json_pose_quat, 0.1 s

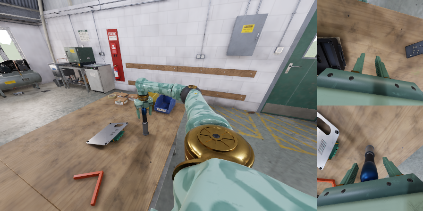R 455 -598 167, 0 0 -100, -61 -79 0, 72. L 420 359 221, 0 0 -100, 0 100 0, 31. Base. Head -67 29. Camera 131 -84 569, 34 -81 -48, -92 -39 0
{"right": {"position": [0.455, -0.598, 0.167], "rotation": [0.001, -0.946, 0.324, 0.000], "gripper": 0.072}, "left": {"position": [0.420, 0.359, 0.221], "rotation": [0.000, 0.001, -1.000, -0.001], "gripper": 0.031}, "base": [0.000, 0.000, 0.000], "head": [-1.166, 0.501]}

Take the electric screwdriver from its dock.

{"right": {"position": [0.455, -0.598, 0.168]}, "head": [-1.165, 0.501]}
